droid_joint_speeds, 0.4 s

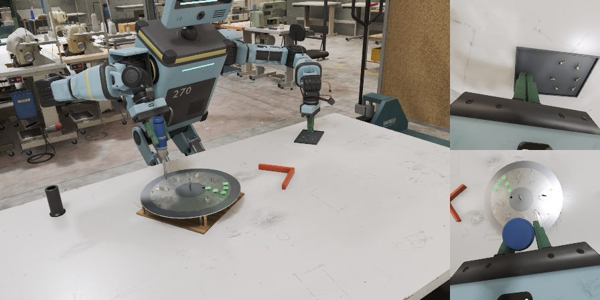R joints 122 87 -82 129 -104 75 -137, 468 -402 195, 50 0 -87, 0 -100 0, 34. L joints 107 61 -90 103 -99 79 60, 497 340 15, 1 0 -100, 28 -96 1, 2. Torso joints 357. Base. Camera 1489 -1026 645, -69 60 -39, 67 74 -6

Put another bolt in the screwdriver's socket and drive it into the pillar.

[0.00, -0.02, 0.00, 0.01, -0.01, 0.01, 0.03, 1.00, 0.00, 0.00, 0.00, 0.00, 0.00, 0.00, 0.00, 1.00, 0.000, 0.000, 0.000, 0.000]
